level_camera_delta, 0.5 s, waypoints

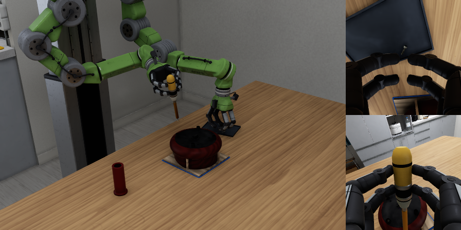R -31 606 1495, 42 18 -89, -90 21 -38, 22, tips 18 -20 145, 18 18 145, -18 19 144, -18 -19 145. L 160 855 1630, -6 100 -5, 62 0 -78, 10, tips 18 13 130, 18 -13 130, -18 -14 130, -18 14 130. Base. Camera 883, -2 43 90, 100 4 0

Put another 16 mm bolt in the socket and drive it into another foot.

R521498480473497511485t500526487i500462478m500462478r500540475 L500500500500500500499t500500500i500500500m500500500r500500500 B500500500
